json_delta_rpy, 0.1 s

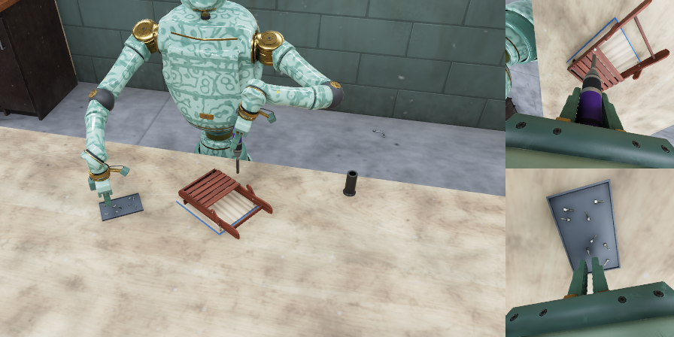R 593 -244 39, 0 0 -100, 83 56 0, 9. L 429 192 254, 4 -35 -94, 100 8 1, 32. Base. Camera 1659 533 1214, -74 -17 -65, -22 98 0

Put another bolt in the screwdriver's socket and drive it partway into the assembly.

{"right": {"position": {"x": -0.9, "y": 1.9, "z": -3.6}, "rotation": {"roll": 0.0, "pitch": 0.0, "yaw": 2.0}}, "left": {"grip": 0.00}}
